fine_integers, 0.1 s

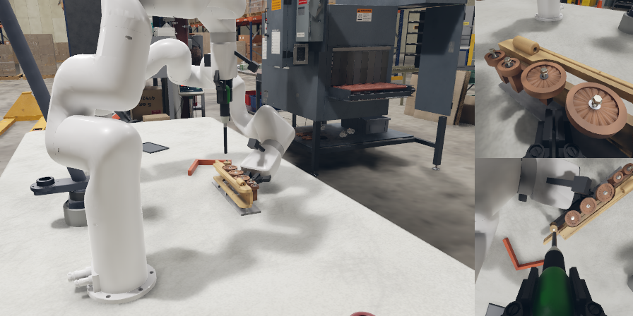R 423 117 1040, 0 0 -100, -65 -76 0, 34. L 443 -11 790, -72 -55 -41, -61 80 0, 3. Camera 37 -1019 1201, 34 90 -29, 94 -35 -1
42324,11713,103963,29452,-10864,88,3367,44308,-1084,78951,6448,-19163,4166,303

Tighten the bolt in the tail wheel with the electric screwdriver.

42328,11719,104047,29453,-10868,84,0,44199,-1032,78455,6482,-19218,4156,640
